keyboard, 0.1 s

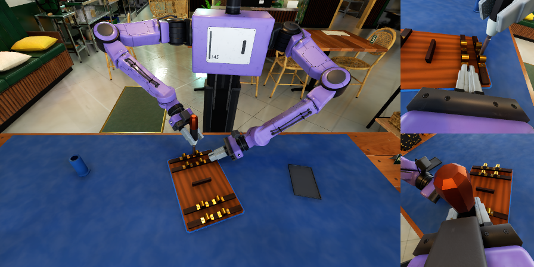R -5 513 528, 59 54 -60, -71 -1 -70, 35. L 64 605 515, -87 46 -15, -17 0 99, 4. Base. Camera 634, 1 68 74, 100 -2 0

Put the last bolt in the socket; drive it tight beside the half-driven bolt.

R> x9 L> z3
